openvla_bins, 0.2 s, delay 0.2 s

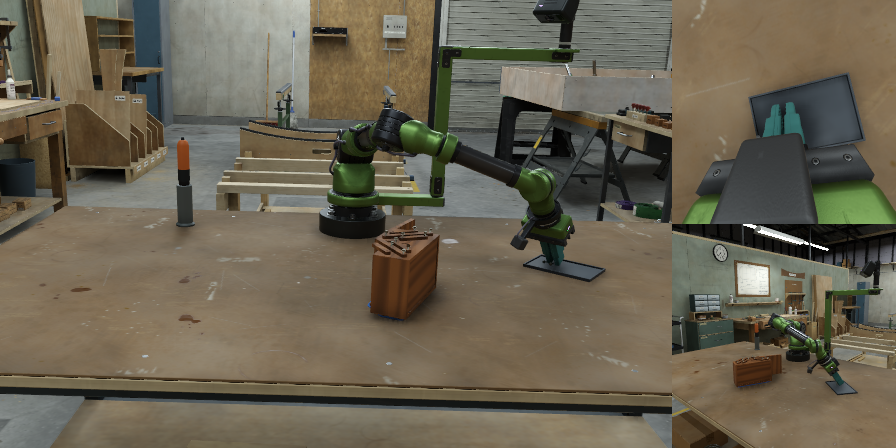R 485 73 1506, 37 69 63, 73 20 -65, 8. Camera 473, 3 -96 -26

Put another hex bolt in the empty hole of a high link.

128 128 128 128 128 128 0
